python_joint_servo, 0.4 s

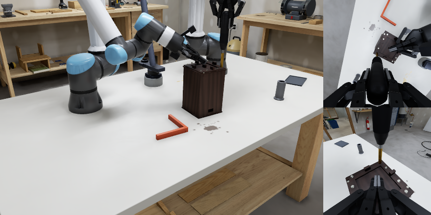R joints 23 -3 147 200 69 -14, 390 -40 229, 57 63 -52, 74 -67 0, 0. L joints 32 7 78 85 90 -38, 452 18 381, 0 0 -100, -94 -34 0, 33. Camera 1212 -871 544, -72 55 -42, 61 79 0
right.servo_j([0.404, -0.052, 2.559, 3.484, 1.207, -0.240])
right.gripper.move(0.000)
left.servo_j([0.558, 0.125, 1.355, 1.486, 1.572, -0.663])
left.gripper.move(0.033)

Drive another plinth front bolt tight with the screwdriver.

right.servo_j([0.405, -0.046, 2.559, 3.482, 1.211, -0.241])
left.servo_j([0.562, 0.110, 1.332, 1.450, 1.568, -0.659])
left.gripper.move(0.023)
